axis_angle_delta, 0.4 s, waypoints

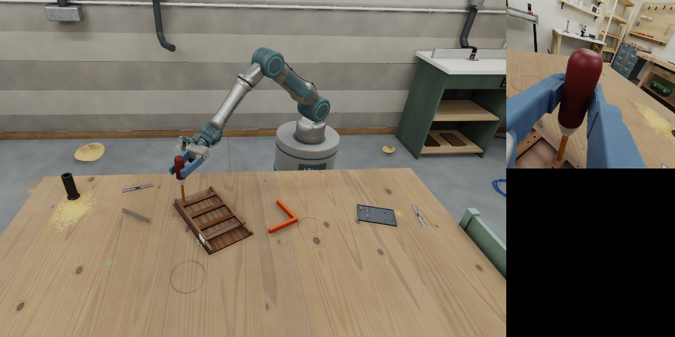R 523 -649 953, 83 -54 -15, -55 -84 0, 32. Base. Camera 1542 -480 1654, -82 10 -56, 10 99 3

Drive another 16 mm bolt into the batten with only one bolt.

position: 0.0 0.1 -0.4; rotation: 0.74 0.67 0.01 0.4; gripper: 2.2
